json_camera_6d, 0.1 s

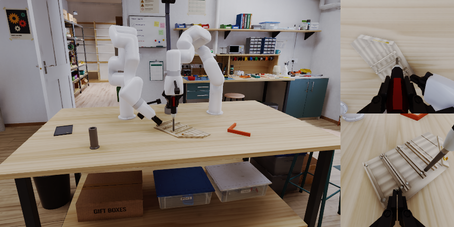R -76 45 1315, 69 64 33, 17 31 -94, 2. L 18 -62 1211, 0 96 29, -98 6 -17, 28. Camera 1245, 0 -96 -30
{"right": {"position": [-0.076, 0.045, 1.315], "rotation": [0.702, -0.704, -0.106, 0.166, 0.307, -0.937], "gripper": 0.002}, "left": {"position": [0.018, -0.062, 1.211], "rotation": [0.179, 0.283, -0.942, -0.984, 0.055, -0.170], "gripper": 0.028}}

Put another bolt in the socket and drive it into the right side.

{"right": {"position": [-0.076, 0.059, 1.319], "rotation": [0.697, -0.711, -0.093, 0.176, 0.295, -0.939], "gripper": 0.000}, "left": {"position": [0.018, -0.058, 1.214], "rotation": [0.176, 0.280, -0.944, -0.984, 0.050, -0.169], "gripper": 0.000}}
